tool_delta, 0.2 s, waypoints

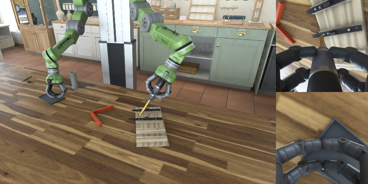R -495 569 1048, 1 99 -17, -100 0 -5, 0, tips 18 -7 129, 18 6 128, -18 7 129, -18 -7 129. L 65 429 810, -48 88 -3, 83 45 -32, 14, tips 19 16 130, 18 -14 130, -18 -9 129, -18 10 129. Base. Camera 589, -1 46 89, 100 1 0

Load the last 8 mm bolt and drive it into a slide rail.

R503500488500500500500t500501499i500499499m500497498r500503498 L500500499500500500486t500493495i501512491m501503498r501494496 B500500500
